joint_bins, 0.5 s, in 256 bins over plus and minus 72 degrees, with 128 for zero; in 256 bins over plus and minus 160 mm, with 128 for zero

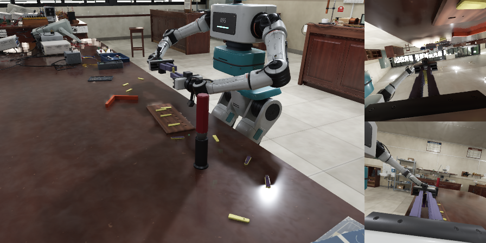R joints 56 52 -85 98 0 46 -120, 421 -11 168, 0 100 7, 100 0 0, 16. L joints 48 51 -76 98 -13 44 -112, 420 10 140, 1 -100 -1, 100 1 1, 12. Torso joints 302. Base. Camera 977 1234 489, -40 -82 -40, -90 44 0

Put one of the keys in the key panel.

128 130 128 128 128 130 128 54 128 130 129 128 128 130 128 0 128 128 128 128
